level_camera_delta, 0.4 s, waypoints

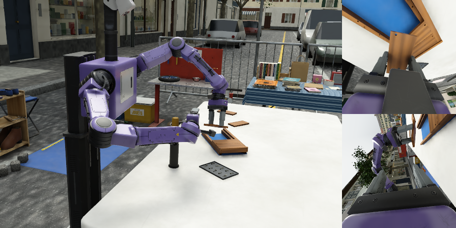R 124 430 1421, 19 1 98, -1 100 -1, 74. L 251 515 1633, -6 94 -35, 69 -21 -69, 58. Base. Camera 1392, 1 28 96, 100 -3 0

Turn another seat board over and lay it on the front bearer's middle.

R500500500500500500500 L531529517530556479490 B500500500
